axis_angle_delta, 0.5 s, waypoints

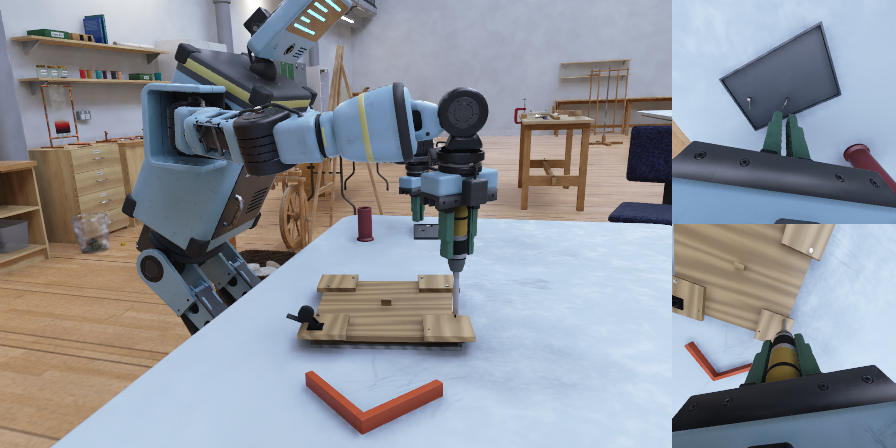R 641 -436 150, -2 2 -100, 72 69 0, 30. L 486 205 43, 0 1 -100, -50 -87 -1, 8. Base. Camera 695 -1209 385, -30 92 -24, 95 30 -4

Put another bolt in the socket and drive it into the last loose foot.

right position: -0.1 -0.2 -0.6; rotation: 0.78 0.61 0.14 0.4; gripper: 0.0
left position: 0.0 0.0 0.0; gripper: 0.9
base: 0.0 0.0 0.0
